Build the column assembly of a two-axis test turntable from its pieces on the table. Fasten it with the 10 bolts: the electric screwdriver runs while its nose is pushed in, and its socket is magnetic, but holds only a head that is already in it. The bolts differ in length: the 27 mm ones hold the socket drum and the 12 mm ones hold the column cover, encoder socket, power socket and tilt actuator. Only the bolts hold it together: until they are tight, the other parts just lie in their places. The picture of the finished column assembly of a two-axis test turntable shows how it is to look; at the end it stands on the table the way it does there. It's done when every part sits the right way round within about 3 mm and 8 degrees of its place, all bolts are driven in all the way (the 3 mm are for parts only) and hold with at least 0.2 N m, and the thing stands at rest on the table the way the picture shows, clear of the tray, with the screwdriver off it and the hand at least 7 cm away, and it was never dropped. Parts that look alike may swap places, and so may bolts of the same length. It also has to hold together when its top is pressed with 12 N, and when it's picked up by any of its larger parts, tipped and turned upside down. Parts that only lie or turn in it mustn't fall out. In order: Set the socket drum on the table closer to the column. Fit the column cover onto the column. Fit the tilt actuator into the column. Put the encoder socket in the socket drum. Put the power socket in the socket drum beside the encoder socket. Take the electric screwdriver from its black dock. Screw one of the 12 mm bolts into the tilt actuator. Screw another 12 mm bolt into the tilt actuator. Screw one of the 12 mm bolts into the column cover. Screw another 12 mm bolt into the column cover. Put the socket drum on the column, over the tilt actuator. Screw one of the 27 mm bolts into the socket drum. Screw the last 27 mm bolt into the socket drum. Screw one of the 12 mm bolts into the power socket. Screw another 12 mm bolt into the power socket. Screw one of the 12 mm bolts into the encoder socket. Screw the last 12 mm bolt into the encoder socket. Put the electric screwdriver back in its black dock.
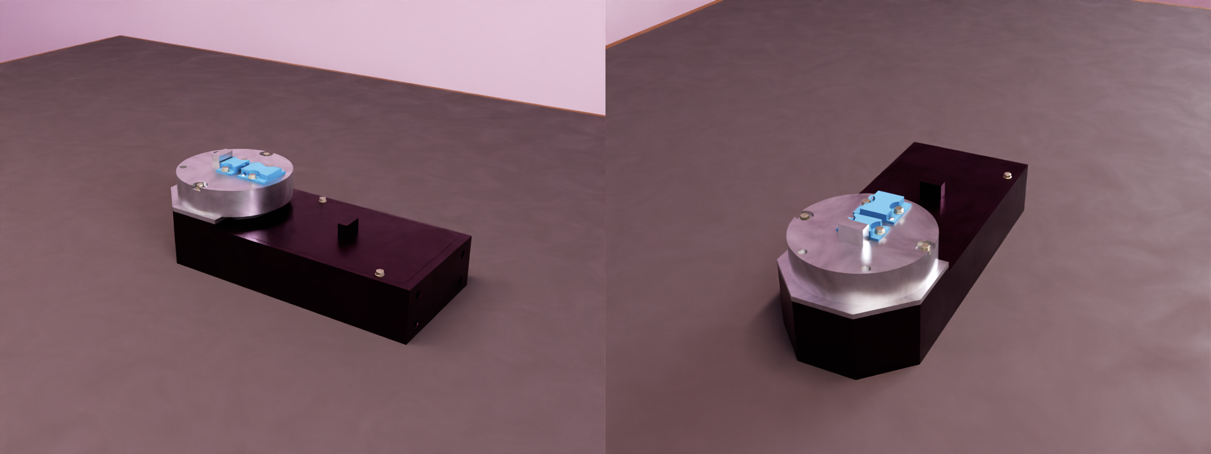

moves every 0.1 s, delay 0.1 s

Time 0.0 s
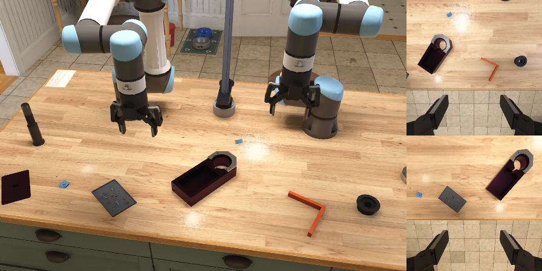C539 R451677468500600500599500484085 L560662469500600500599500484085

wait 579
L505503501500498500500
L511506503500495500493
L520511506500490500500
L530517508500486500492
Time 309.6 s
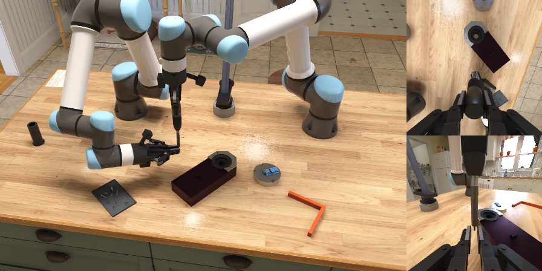C539 R473728508592518535535501406010 L476685509500600500501500400030

R484501494492497501500 L509492498500495500500
R475504490479492503500 L521497496500488500500
R469508487468488505500 L531504494501482500500
R468511486463486507500 L537507493500478500500
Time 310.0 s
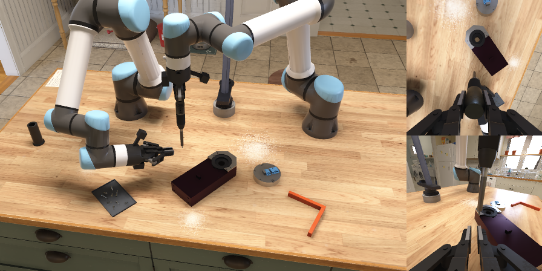C539 R466729506590525537541486410010 L481683508500600500511500401030

R468512486461483508500 L542510491500476500500
R467512486460481510500 L544511491500475500500
R467512486462481513500 L544511492500475499500
R468512486463481514500 L543510493500476499500
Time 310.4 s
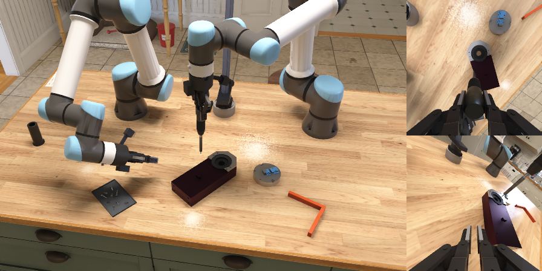C539 R451734500576555534563448443010 L499687505499600501545501411030

R467513485464480516500 L541511492500478499500
R466514484467481517500 L535512492500481499500
R464513484468481519500 L527512494500486499500
R464512485469481521500 L514512498499493499500
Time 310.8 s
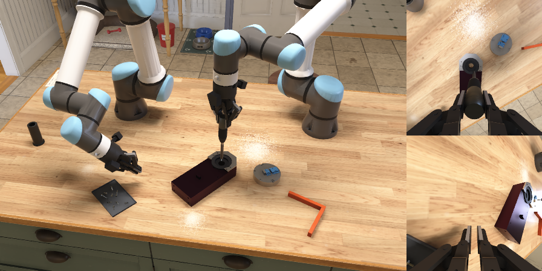C539 R436740493554583516584446495010 L517693501500600501573501431030

R466510485471482522500 L505509501
R468509484473483523500 L501504501500499500500
R475507487478486521500
R483505492485491515500 L500499500
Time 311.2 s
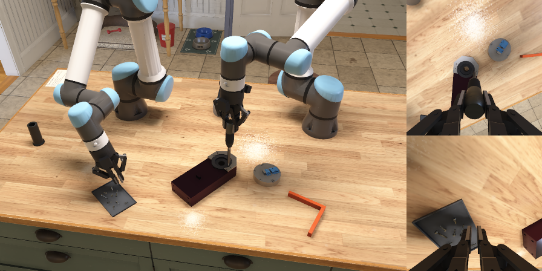C539 R421744486526596488591480536010 L521697501500600500577500437030

R491503496492496509500
hold
hold
hold
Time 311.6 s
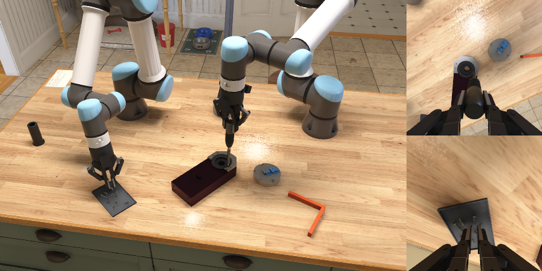C539 R416746483513596476589500546010 L521697501500600500577500437030

hold
hold
hold
hold
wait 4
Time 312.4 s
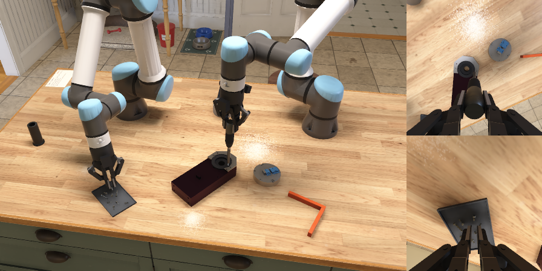C539 R417746484513596476589500546010 L521697501500600500577500437030

hold
hold
hold
hold
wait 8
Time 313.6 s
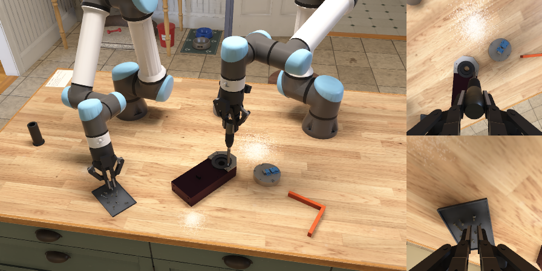C539 R417746484513596476589500546010 L521697501500600500577500437030

hold
hold
hold
hold
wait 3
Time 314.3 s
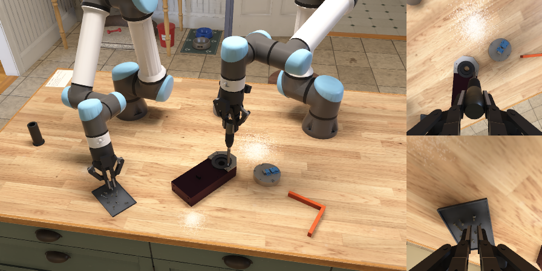C539 R417746484513596476589500546010 L521697501500600500577500437030

hold
hold
hold
hold
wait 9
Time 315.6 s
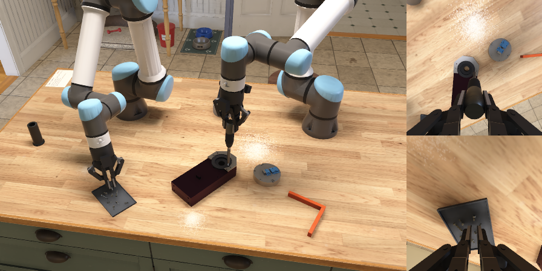C539 R417746483513596476589500546010 L521697501500600500577500437030

hold
hold
hold
hold
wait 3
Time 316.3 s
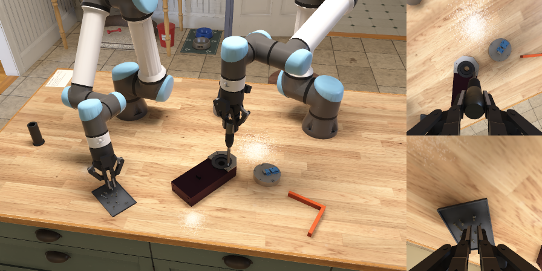C539 R417746484513596476589500546010 L521697501500600500577500437030

hold
hold
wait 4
R500502500 L500500500
R500506500 L500502500
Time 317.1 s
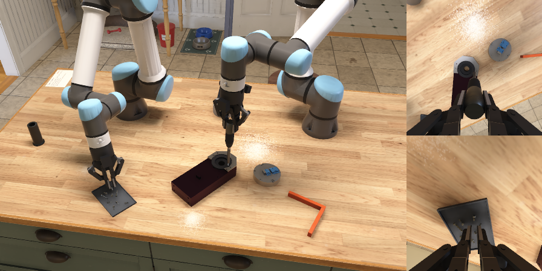C539 R417746483513596476589500546010 L521697501500600500577500437030

R500509501500501500500 L500504501
R500510501 L501504501
R499508501499501500500 L501502501
R499506500 L500501500
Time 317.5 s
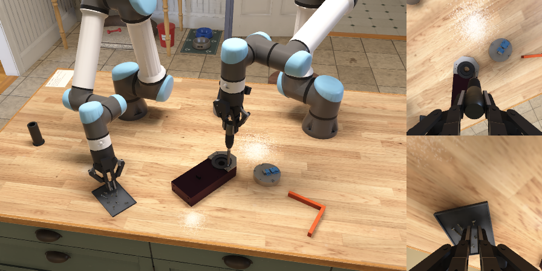C539 R417749484512596476589500545010 L521699501500600500577500437030

R500505500
L499500501
R500502500500500500495 L499500501
R500502500501500500495 L499500500
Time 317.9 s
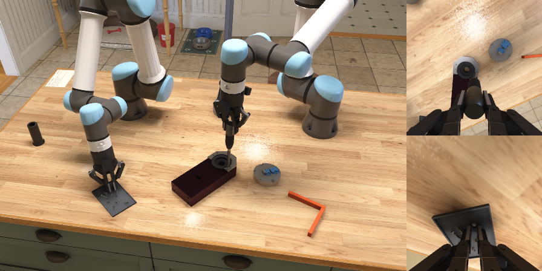C539 R416750484512596475590500544010 L521699502500600500577500437030

R500502500500500500494 L500500499
R500499501500500500500 L501499499
L502499500
R500502500 L501499501
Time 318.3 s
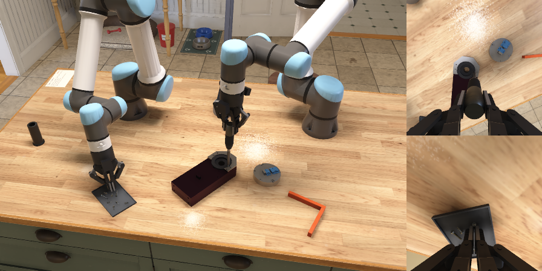C539 R416750484512596475590500544002 L521699501500600501577500437030

R500500500
R500494500 L499500501
R500490500
R500488500 L499499499
